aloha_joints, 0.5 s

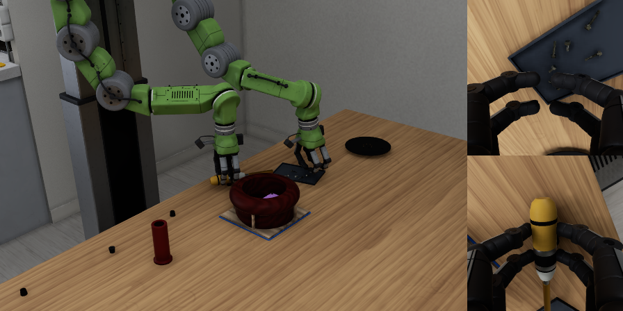R joints -44 3 14 72 35 -109 -70, 366 76 35, 0 -1 -100, -86 51 -1, 22, tips 18 -20 145, 18 18 145, -18 19 145, -18 -19 145. L joints 8 13 11 61 23 -98 6, 527 293 29, 4 12 -99, -96 28 0, 10, tips 18 13 131, 18 -13 131, -18 -13 131, -18 13 131. Torso joints 819. Base. Camera 1526 -1045 883, -64 64 -43, 72 69 -4
[0.145, 0.225, 0.191, 1.070, 0.406, -1.718, 0.104, 0.08, 0.018, 0.013, 0.131, 0.018, -0.013, 0.131, -0.018, -0.013, 0.131, -0.018, 0.013, 0.131, -0.767, 0.044, 0.252, 1.264, 0.608, -1.902, -1.230, 0.17, 0.018, -0.020, 0.145, 0.018, 0.018, 0.145, -0.018, 0.019, 0.145, -0.018, -0.019, 0.145, 0.819, 0.000, 0.000, 0.000]

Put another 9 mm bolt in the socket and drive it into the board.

[0.173, 0.228, 0.183, 1.080, 0.462, -1.702, -0.467, 0.08, 0.018, 0.013, 0.131, 0.018, -0.013, 0.131, -0.018, -0.013, 0.131, -0.018, 0.013, 0.131, -0.769, 0.051, 0.252, 1.259, 0.608, -1.901, -1.228, 0.06, 0.019, 0.008, 0.131, 0.017, -0.021, 0.122, -0.019, -0.021, 0.120, -0.019, 0.022, 0.120, 0.819, 0.000, 0.000, 0.000]
